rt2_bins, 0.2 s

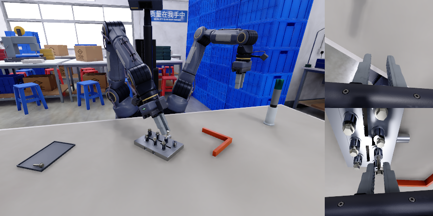R 512 -26 67, 35 34 -87, -71 71 0, 14. L 332 401 172, 1 0 -100, 50 -86 1, 25. Base. Camera 1046 -164 369, -91 22 -36, 23 97 0

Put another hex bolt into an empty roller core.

0 127 126 127 139 116 128 255 128 128 128 128 128 128 196 128 128 128
